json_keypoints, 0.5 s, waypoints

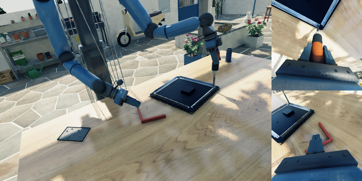R 491 26 837, 55 66 -52, 79 -61 7, 2. L 586 502 958, 26 16 -95, -49 87 1, 39. Base. Camera 1183 -272 1342, -80 35 -49, 47 87 -16
{"right": {"points": [425.6, -53.3, 899.1, 482.5, 32.2, 835.9, 499.9, 18.9, 837.4]}, "left": {"points": [554.9, 483.3, 1071.9, 571.3, 528.1, 958.0, 600.4, 476.7, 957.2]}, "base": [0.0, 0.0, 0.000]}

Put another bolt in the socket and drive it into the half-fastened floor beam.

{"right": {"points": [425.7, -48.4, 899.2, 482.1, 38.7, 837.6, 500.9, 23.2, 837.8]}, "left": {"points": [554.6, 482.8, 1073.5, 573.2, 523.3, 959.4, 597.6, 480.3, 958.8]}, "base": [0.0, 0.3, 0.000]}
